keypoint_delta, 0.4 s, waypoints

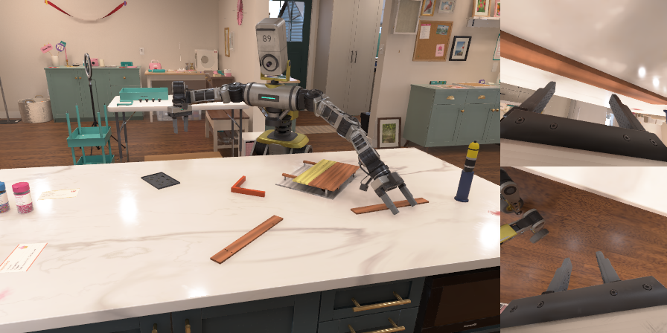R -336 447 1754, 1 100 0, -75 0 -66, 46. L 537 539 1117, 46 63 -62, 80 0 60, 100. Base. Camera 559, 1 34 94, 100 -2 0

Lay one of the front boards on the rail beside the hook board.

R500500500 L495501507495510507495509506 B500500500
